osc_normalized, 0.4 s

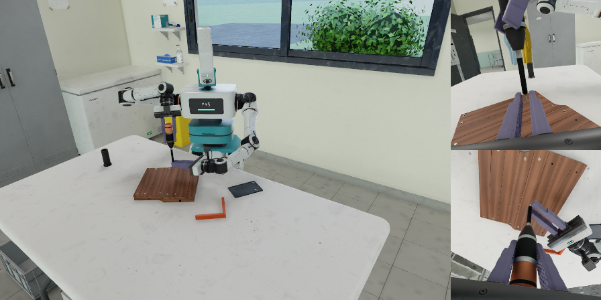R 534 -109 247, 52 14 -84, -25 97 0, 36. L 526 -100 111, -27 -96 -10, -96 27 0, 14. Base. Camera 1914 384 875, -89 -14 -44, -14 99 -4

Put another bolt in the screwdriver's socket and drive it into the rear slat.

[-0.030, 0.001, -0.009, 0.002, 0.003, -0.042, 1.00, 0.068, 0.324, 0.004, 0.107, -0.073, 0.000, 0.84, 0.000, 0.000, 0.000]
